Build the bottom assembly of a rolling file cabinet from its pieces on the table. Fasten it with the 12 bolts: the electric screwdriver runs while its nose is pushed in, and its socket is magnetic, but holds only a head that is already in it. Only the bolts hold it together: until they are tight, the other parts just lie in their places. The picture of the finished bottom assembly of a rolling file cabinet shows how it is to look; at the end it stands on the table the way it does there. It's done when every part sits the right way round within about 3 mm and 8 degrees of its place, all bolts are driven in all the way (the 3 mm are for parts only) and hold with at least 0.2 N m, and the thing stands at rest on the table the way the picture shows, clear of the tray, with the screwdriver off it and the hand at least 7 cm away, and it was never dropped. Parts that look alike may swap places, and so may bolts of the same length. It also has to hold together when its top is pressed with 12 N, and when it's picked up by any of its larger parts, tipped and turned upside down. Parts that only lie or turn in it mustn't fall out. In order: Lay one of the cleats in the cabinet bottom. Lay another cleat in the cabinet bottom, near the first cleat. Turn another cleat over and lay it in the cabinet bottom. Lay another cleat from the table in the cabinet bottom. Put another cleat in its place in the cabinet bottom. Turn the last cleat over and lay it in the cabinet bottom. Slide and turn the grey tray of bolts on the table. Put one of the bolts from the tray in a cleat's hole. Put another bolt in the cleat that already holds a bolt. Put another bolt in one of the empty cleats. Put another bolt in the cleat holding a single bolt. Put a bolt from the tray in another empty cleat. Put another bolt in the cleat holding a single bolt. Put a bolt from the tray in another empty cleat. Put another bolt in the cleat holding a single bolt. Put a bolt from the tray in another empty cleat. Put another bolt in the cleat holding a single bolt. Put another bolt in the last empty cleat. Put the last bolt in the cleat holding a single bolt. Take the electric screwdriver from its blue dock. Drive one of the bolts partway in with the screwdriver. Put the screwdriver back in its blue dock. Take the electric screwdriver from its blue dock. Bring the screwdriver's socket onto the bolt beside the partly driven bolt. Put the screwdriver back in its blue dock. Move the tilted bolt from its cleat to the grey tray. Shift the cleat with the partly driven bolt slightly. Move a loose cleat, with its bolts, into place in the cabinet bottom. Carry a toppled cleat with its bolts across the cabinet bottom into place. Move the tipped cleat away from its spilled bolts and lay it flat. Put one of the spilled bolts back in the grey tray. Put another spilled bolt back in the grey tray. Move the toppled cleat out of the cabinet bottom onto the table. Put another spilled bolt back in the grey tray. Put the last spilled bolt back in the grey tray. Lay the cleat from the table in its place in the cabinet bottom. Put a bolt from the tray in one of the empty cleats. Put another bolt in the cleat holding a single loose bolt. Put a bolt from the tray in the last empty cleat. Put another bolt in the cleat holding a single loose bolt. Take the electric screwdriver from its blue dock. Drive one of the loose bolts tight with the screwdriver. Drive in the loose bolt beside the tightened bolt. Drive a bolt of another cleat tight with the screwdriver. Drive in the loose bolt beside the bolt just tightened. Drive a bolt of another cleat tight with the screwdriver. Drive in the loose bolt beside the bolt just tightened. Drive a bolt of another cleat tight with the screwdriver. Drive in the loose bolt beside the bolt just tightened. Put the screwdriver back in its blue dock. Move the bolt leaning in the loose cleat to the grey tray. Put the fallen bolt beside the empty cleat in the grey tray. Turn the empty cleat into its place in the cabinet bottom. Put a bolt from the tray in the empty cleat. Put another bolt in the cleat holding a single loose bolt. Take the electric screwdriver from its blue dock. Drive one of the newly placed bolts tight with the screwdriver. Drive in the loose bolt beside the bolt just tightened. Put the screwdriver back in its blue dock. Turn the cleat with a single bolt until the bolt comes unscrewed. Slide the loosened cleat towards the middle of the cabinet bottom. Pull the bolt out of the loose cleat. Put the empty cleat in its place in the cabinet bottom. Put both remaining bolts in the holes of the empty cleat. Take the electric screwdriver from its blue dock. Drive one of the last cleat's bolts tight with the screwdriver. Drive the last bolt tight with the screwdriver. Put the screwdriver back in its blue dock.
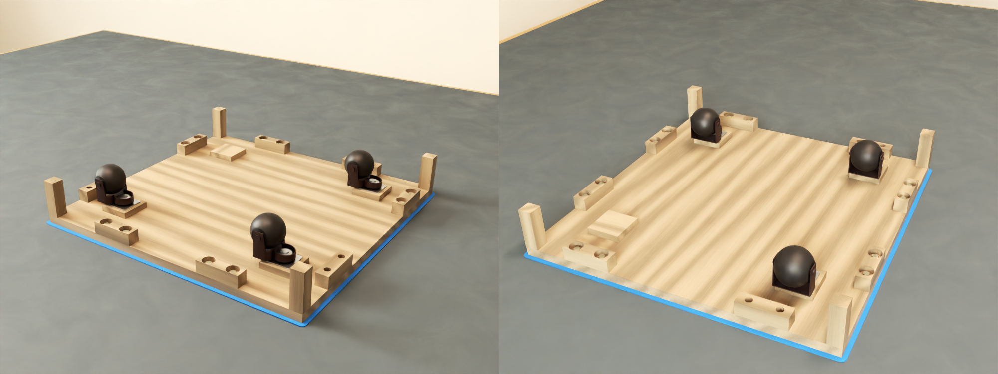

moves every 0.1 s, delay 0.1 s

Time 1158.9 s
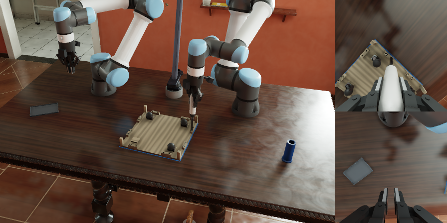C534 R381702640500600500594500466011 L531722594498600499542500409029

hold
hold
hold
hold
hold
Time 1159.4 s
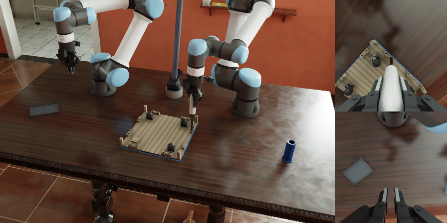C534 R381702640500600500594500466011 L531722595497600499542500409029

hold
hold
hold
hold
hold
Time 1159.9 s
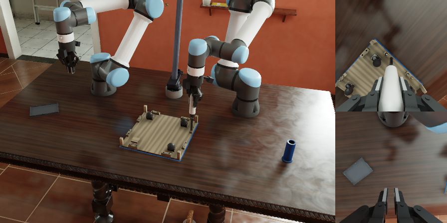C534 R381702640500600500594500466011 L531722595497600500542501409029

L500504500
L500501500
L500498501
L499496500
L499497500
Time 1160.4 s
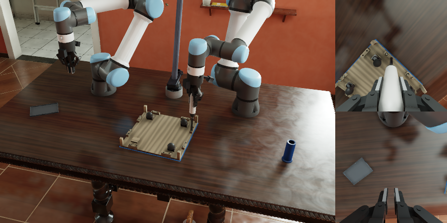C534 R381702640500600500594500466011 L531720595498600499542501409029

hold
hold
hold
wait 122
L500499499
hold
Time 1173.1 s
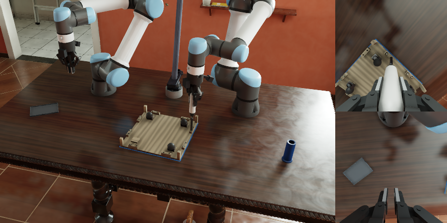C534 R381702640500600500594500466011 L531720595497600499542500409029

L500500499
hold
hold
hold
hold
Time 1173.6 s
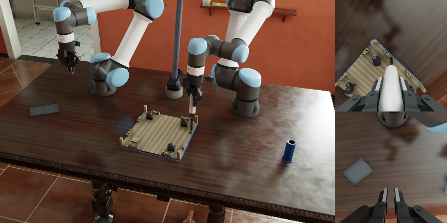C534 R381702640500600500594500466011 L531720594497600499542501409029

hold
L500500500
hold
hold
hold
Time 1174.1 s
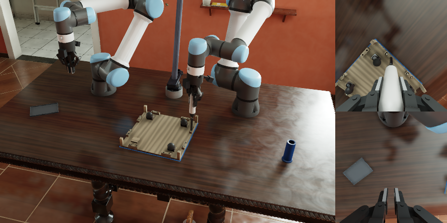C534 R381702640500600500594500466011 L531721594497600499542500409029

hold
hold
hold
hold
hold
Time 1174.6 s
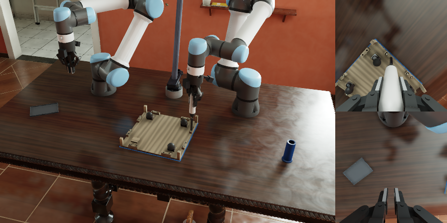C534 R381702640500600500594500466011 L531721594497600499542500409029

hold
hold
hold
hold
hold
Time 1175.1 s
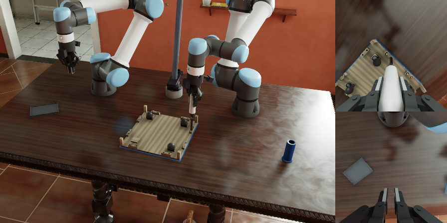C534 R381702640500600500594500466011 L531721594497600499542500409029

hold
hold
hold
hold
hold
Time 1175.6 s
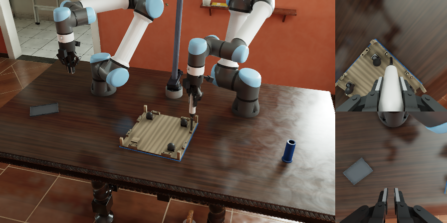C534 R381702640500600500594500466011 L531721594497600499542500409029

hold
hold
hold
hold
hold
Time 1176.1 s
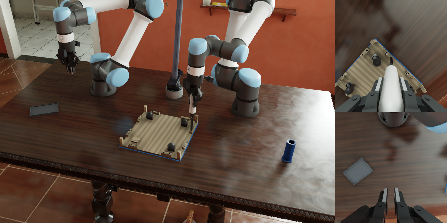C534 R381702640500600500594500466011 L531721594497600499542500409029

hold
hold
hold
hold
hold
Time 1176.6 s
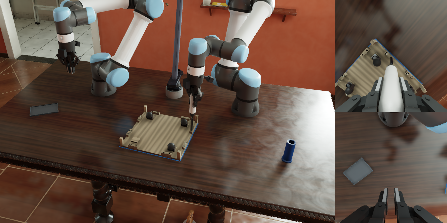C534 R381702640500600500594500466011 L531721594497600499542500409029

hold
hold
hold
hold
hold
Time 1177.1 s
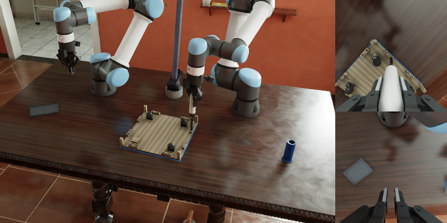C534 R381702640500600500594500466011 L531721594497600499542500409029

hold
hold
hold
hold
hold
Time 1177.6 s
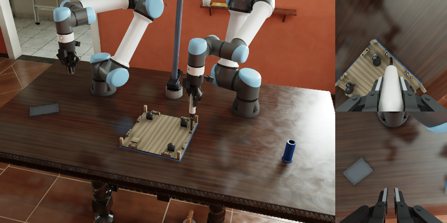C534 R381702640500600500594500466011 L531721594497600499542500409029

hold
hold
hold
hold
hold
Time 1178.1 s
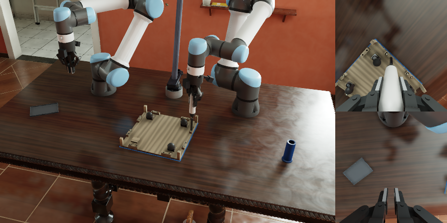C534 R381702640500600500594500466011 L531721594497600499542500409029

hold
hold
hold
hold
hold
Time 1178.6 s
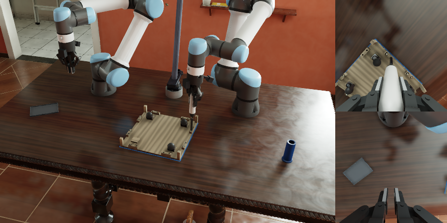C534 R381702640500600500594500466011 L531721594497600499542500409029

hold
hold
hold
hold
hold
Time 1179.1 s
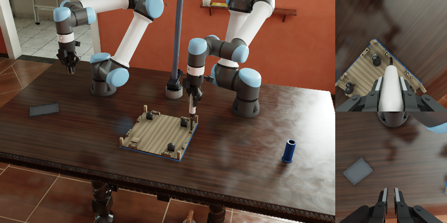C534 R381702640500600500594500466011 L531721594497600499542500409029

hold
hold
hold
hold
hold
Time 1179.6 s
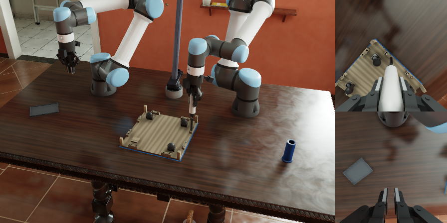C534 R381702640500600500594500466011 L531721594497600499542500409029

hold
hold
hold
hold
hold
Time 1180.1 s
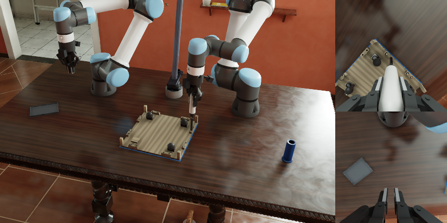C534 R381702640500600500594500466011 L531721594497600499542500409029

hold
hold
hold
hold
hold
hold
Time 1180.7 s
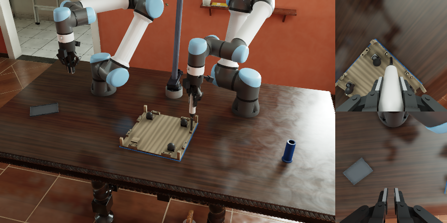C534 R381702640500600500594500466011 L531721594497600499542500409029

hold
hold
hold
hold
hold
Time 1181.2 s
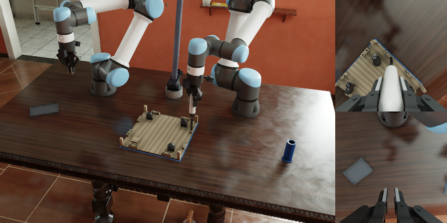C534 R381702640500600500594500466011 L531721594497600499542500409029

hold
hold
hold
hold
hold
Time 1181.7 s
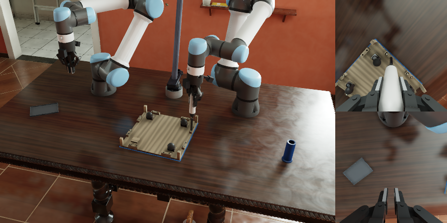C534 R381702640500600500594500466011 L531721594497600499542500409029

hold
hold
hold
hold
hold
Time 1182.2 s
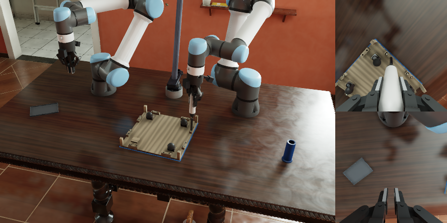C534 R381702640500600500594500466011 L531721594497600499542500409029

hold
hold
hold
hold
hold
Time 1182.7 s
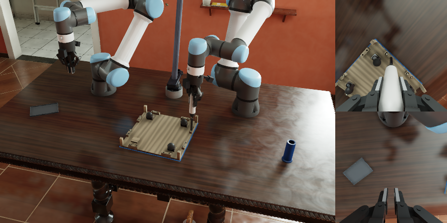C534 R381702640500600500594500466011 L531721594497600499542500409029

hold
hold
hold
hold
hold
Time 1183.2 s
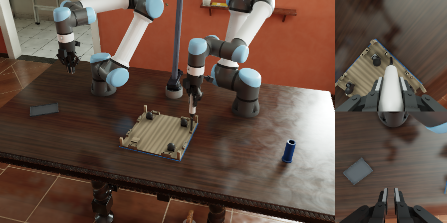C534 R381702640500600500594500466011 L531721594497600499542500409029

hold
hold
hold
hold
hold
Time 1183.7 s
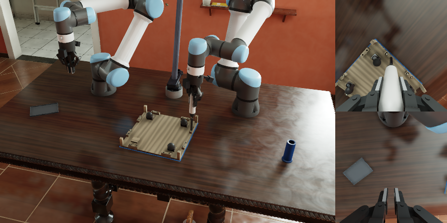C534 R381702640500600500594500466011 L531721594497600499542500409029

hold
hold
hold
hold
hold
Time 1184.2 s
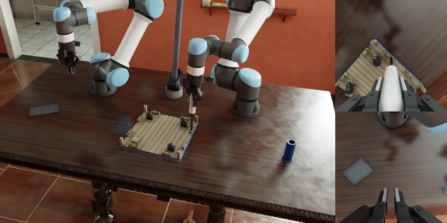C534 R381702640500600500594500466011 L531721594497600499542500409029

hold
hold
hold
hold
hold
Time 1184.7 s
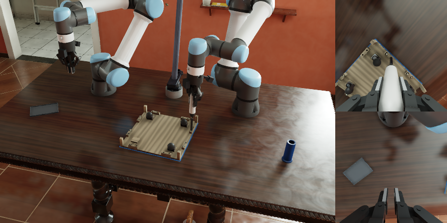C534 R381702640500600500594500466011 L531721594497600499542500409029

hold
hold
hold
hold
hold
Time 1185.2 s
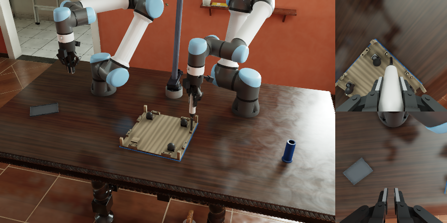C534 R381702640500600500594500466011 L531721594497600499542500409029

hold
hold
hold
hold
hold
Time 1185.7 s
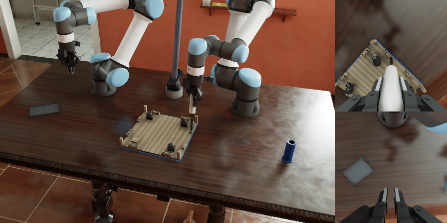C534 R381702640500600500594500466011 L531721594497600499542500409029

hold
hold
hold
hold
hold
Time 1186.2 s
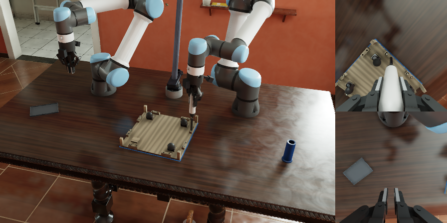C534 R381702640500600500594500466011 L531721594497600499542500409029

hold
hold
hold
hold
hold
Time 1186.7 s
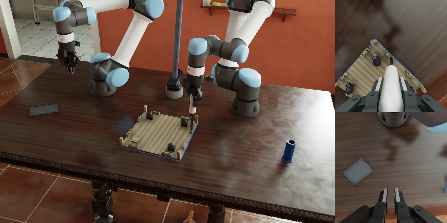C534 R381702640500600500594500466011 L531721594497600499542500409029

hold
hold
hold
hold
hold
hold
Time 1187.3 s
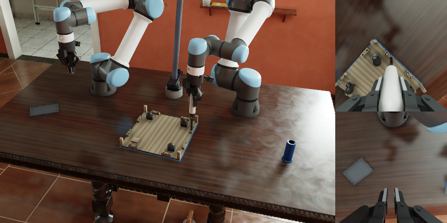C534 R381702640500600500594500466011 L531721594497600499542500409029

hold
hold
hold
hold
hold
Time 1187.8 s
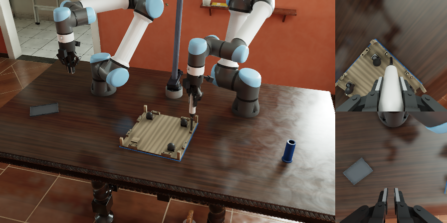C534 R381702640500600500594500466011 L531721594497600499542500409029

hold
hold
hold
hold
hold
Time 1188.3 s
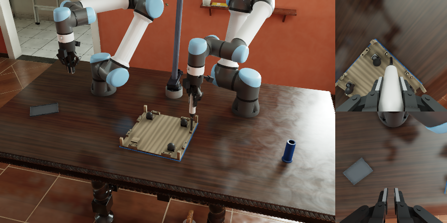C534 R381702640500600500594500466011 L531721594497600499542500409029

hold
hold
hold
hold
hold
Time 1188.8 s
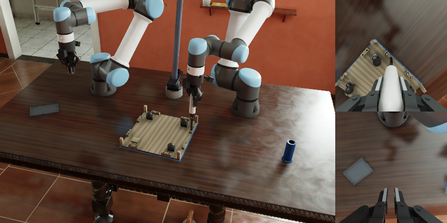C534 R381702640500600500594500466011 L531721594497600499542500409029

hold
hold
hold
hold
hold
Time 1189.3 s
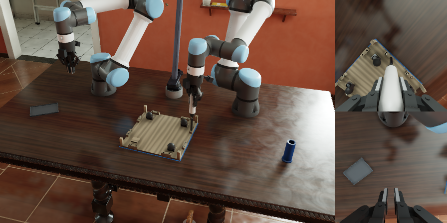C534 R381702640500600500594500466011 L531721594497600499542500409029

hold
hold
hold
hold
hold
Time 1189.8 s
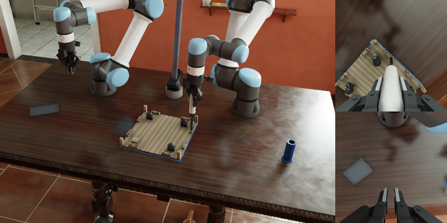C534 R381702640500600500594500466011 L531721594497600499542500409029

hold
hold
hold
hold
hold
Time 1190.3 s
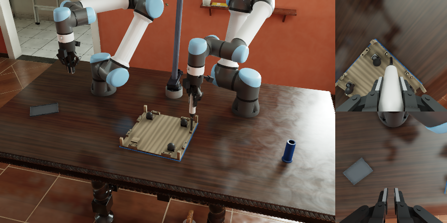C534 R381702640500600500594500466011 L531721594497600499542500409029

hold
hold
hold
hold
hold
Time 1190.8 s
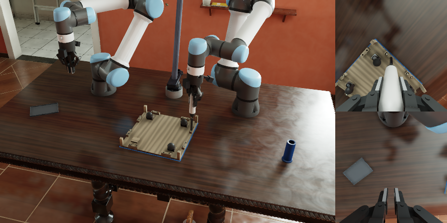C534 R381702640500600500594500466011 L531721594497600499542500409029

hold
hold
hold
hold
hold
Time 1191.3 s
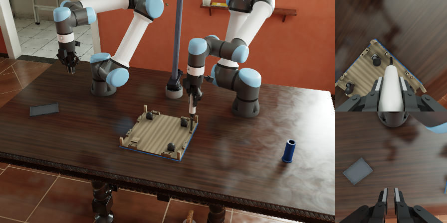C534 R381702640500600500594500466011 L531721594497600499542500409029

hold
hold
hold
hold
hold
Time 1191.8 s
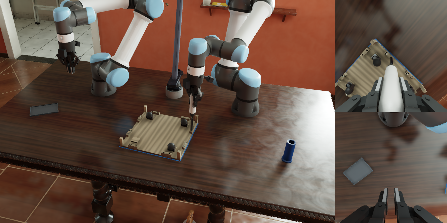C534 R381702640500600500594500466011 L531721594497600499542500409029

hold
hold
hold
hold
hold
